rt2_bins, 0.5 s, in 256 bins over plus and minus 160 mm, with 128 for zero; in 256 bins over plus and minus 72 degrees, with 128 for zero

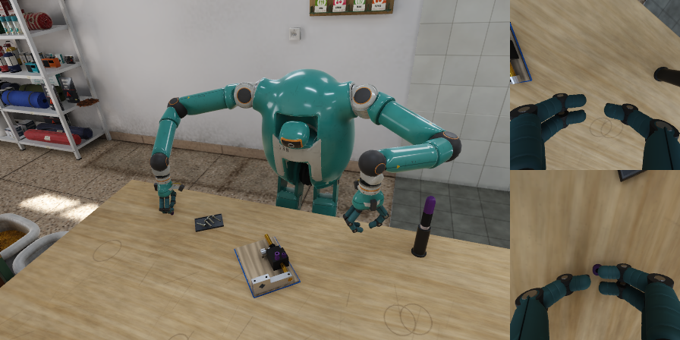R 383 -487 20, 4 1 -100, 97 26 4, 9, tips 0 -14 126, 12 12 127, -12 12 127. L 439 309 173, 0 0 -100, -50 87 0, 22, tips 0 20 129, 12 -19 131, -12 -19 131. Base. Camera 1276 358 906, -77 -37 -53, -38 92 -9

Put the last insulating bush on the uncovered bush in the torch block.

0 129 129 126 128 128 128 211 128 128 128 128 128 128 128 128 128 128 128 128 128 128 128 211 128 128 128 128 128 128 128 128 128 128 128 128
